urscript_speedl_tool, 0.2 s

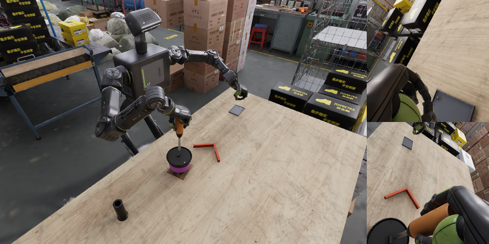R -21 578 667, 0 100 1, 84 0 55, 28, tips 15 24 124, 24 67 125, 6 67 125, -10 43 56, -21 41 51. L 384 777 1172, -2 99 10, -97 1 -26, 0, tips 18 -39 106, 20 -52 107, 7 -45 64, -10 -42 58, -21 -41 52. Base. Camera 884, -1 64 77, 100 1 0

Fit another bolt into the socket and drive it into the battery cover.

speedl(in_tool([0.000, 0.000, 0.000, 0.00, 0.00, 0.00]), a=5) # right
rq_move(220) # right
set_thumb([0.000, 0.000, 0.000]) # right
set_index([0.000, 0.000, 0.000]) # right
set_middle([0.000, 0.000, 0.000]) # right
set_ring([0.000, 0.000, 0.000]) # right
set_little([0.000, 0.000, 0.000]) # right
speedl(in_tool([0.042, 0.046, -0.093, 0.07, -0.32, 0.60]), a=5) # left
rq_move(255) # left
set_thumb([0.000, 0.000, 0.000]) # left
set_index([0.000, 0.000, 0.000]) # left
set_middle([0.000, 0.000, 0.000]) # left
set_ring([0.000, 0.000, 0.000]) # left
set_little([0.000, 0.000, 0.000]) # left
set_base([0.000, 0.000, 0.00])
